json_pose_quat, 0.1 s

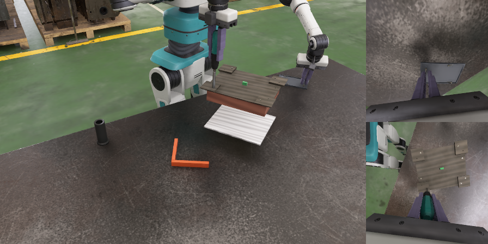R 406 -289 322, 0 2 -100, 100 -6 0, 27. L 515 294 25, -20 32 -93, -85 -52 1, 8. Base. Camera 1045 -1125 802, -56 58 -59, 72 69 0
{"right": {"position": [0.406, -0.289, 0.322], "rotation": [0.008, -0.728, -0.686, -0.010], "gripper": 0.027}, "left": {"position": [0.515, 0.294, 0.025], "rotation": [0.090, -0.855, 0.482, 0.169], "gripper": 0.008}, "base": [0.000, 0.000, 0.000]}

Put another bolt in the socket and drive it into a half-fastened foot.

{"right": {"gripper": 0.000}, "left": {"position": [0.515, 0.294, 0.020], "rotation": [0.094, -0.856, 0.480, 0.168], "gripper": 0.009}}
